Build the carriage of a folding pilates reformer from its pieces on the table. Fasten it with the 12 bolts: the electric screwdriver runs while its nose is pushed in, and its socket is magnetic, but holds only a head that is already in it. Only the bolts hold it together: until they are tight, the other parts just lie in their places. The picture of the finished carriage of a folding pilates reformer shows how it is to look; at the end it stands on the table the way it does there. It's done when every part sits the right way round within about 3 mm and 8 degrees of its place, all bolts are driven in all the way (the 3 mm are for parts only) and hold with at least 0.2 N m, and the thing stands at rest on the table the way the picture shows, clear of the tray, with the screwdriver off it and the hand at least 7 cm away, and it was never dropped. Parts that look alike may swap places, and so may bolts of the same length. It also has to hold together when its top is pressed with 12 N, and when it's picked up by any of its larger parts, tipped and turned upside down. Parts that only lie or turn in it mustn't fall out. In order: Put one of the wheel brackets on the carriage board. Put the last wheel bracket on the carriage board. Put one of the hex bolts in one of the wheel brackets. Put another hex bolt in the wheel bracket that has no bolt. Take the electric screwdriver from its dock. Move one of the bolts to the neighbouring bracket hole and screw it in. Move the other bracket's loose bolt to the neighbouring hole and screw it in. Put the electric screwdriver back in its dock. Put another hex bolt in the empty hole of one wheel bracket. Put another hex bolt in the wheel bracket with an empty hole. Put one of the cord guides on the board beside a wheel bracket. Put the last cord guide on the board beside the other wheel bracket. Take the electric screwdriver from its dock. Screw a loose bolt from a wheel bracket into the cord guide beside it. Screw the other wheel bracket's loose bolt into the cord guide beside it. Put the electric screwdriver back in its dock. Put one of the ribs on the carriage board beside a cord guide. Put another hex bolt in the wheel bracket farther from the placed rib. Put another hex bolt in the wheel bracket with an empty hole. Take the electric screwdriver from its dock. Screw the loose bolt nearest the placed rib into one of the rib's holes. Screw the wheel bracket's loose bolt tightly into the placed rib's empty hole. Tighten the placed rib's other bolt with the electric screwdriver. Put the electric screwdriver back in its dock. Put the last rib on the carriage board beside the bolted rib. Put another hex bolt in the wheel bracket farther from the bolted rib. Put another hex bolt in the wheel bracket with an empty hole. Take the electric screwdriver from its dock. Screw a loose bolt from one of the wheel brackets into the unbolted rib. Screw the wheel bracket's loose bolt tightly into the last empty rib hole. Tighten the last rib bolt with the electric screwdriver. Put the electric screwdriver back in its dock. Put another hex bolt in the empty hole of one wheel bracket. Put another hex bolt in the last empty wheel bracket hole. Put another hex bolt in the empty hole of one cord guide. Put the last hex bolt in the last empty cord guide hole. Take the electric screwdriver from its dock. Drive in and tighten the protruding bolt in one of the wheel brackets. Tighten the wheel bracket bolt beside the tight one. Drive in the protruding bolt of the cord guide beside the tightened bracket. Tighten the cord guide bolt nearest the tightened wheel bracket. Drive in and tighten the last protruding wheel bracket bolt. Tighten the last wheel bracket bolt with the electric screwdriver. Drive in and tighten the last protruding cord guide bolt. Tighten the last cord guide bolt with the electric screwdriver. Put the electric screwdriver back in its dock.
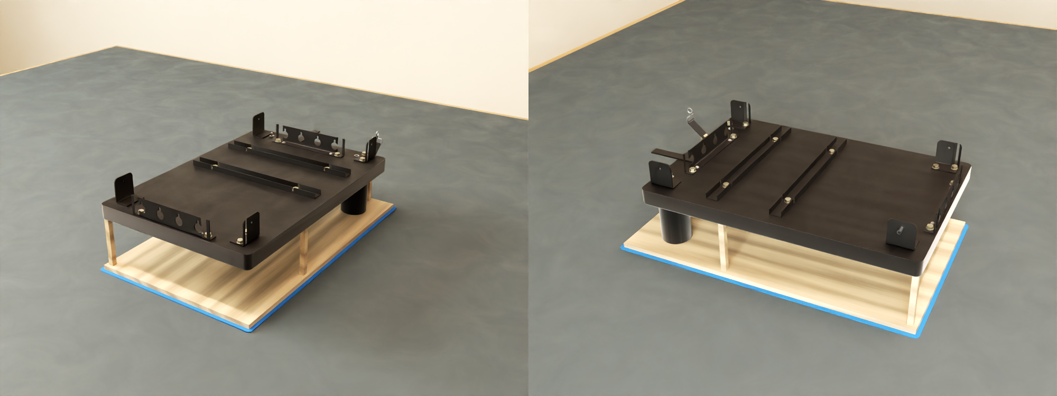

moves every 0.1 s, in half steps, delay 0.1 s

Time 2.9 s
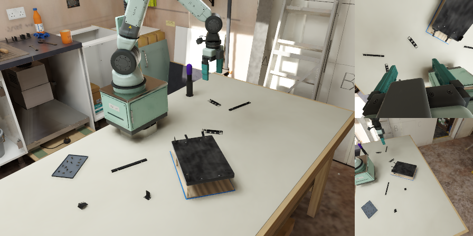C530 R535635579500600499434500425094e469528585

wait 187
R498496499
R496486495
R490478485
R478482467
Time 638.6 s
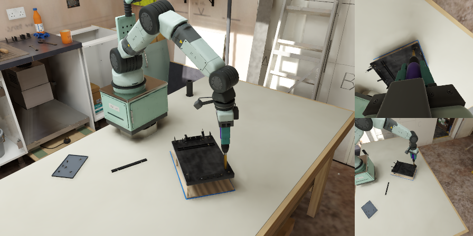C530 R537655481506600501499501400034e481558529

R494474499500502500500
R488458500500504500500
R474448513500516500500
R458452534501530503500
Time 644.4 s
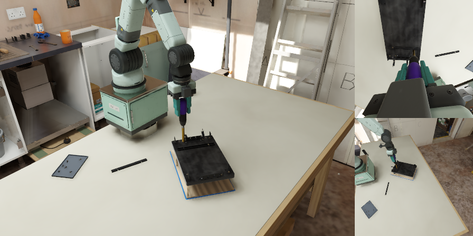C530 R500649517500600500410500456034e464531560

R501524503
R500526500
R500522500
R500516500
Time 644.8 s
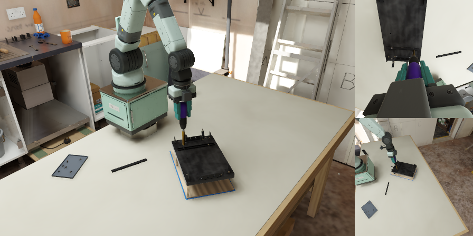C530 R500654518500600500410500456034e467533557

R500510500
R500504500
R500500500
R500500500
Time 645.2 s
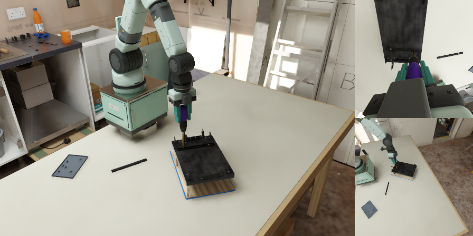C530 R500656518500600500410500456034e467533557

R500502500
R500502500
hold
hold
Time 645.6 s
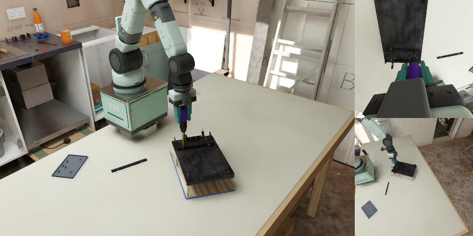C530 R501656518500600500410500456034e468534556

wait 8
R500500500
R500502500
hold
R500502500
R500502500
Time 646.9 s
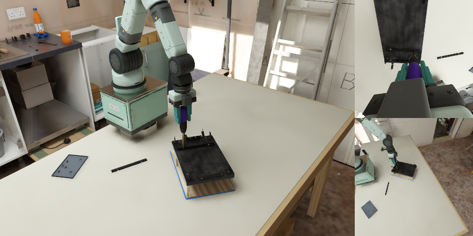C530 R501657518500600500410500456034e468534556

R500502500
hold
hold
hold
hold
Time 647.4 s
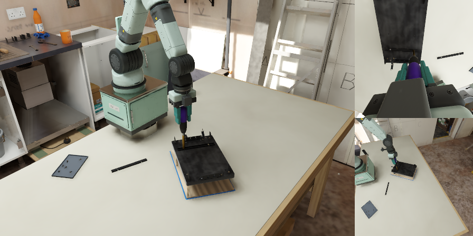C530 R500657518500600500410500456034e468534556

hold
hold
hold
hold
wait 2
